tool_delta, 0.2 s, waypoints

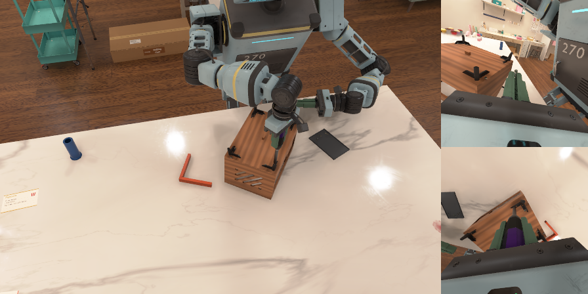R 181 802 705, 1 100 0, -70 1 -72, 29. L 303 884 974, -100 7 6, 6 0 100, 3. Base. Camera 1082, -1 76 65, 100 1 0

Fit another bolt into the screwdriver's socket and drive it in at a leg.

R500500504500499500471 L500499500500500500503 B500500500
